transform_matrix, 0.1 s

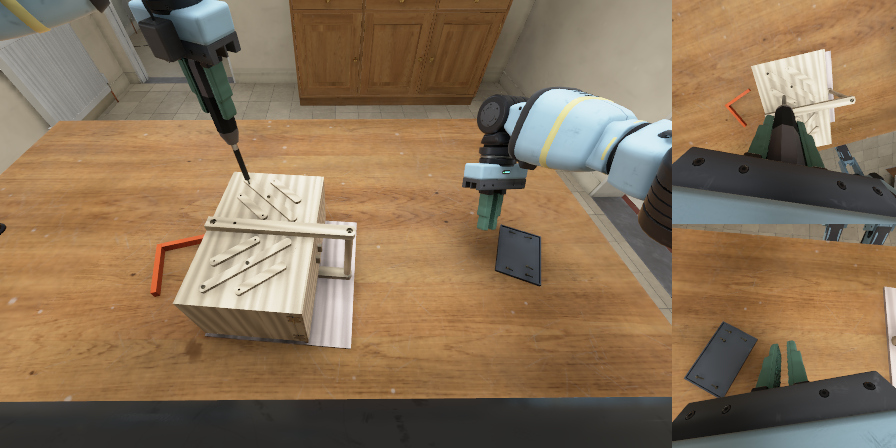R 534 -314 129, -58 2 -81, -23 96 18, 10. L 560 168 371, 3 -4 -100, -51 -86 2, 29. Base. Camera 174 0 580, 62 0 -78, -1 -100 0
right matrix: -0.782 -0.226 -0.580 0.534 -0.288 0.957 0.016 -0.314 0.552 0.180 -0.814 0.129; gripper: 0.010
left matrix: 0.862 -0.505 0.029 0.560 -0.504 -0.863 -0.036 0.168 0.044 0.017 -0.999 0.371; gripper: 0.029
base: 0.000 0.000 0.000

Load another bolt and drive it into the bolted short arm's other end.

right matrix: -0.782 -0.365 -0.506 0.540 -0.408 0.912 -0.026 -0.338 0.471 0.186 -0.862 0.116; gripper: 0.013
left matrix: 0.863 -0.505 0.003 0.575 -0.505 -0.863 -0.001 0.190 0.004 -0.001 -1.000 0.362; gripper: 0.000
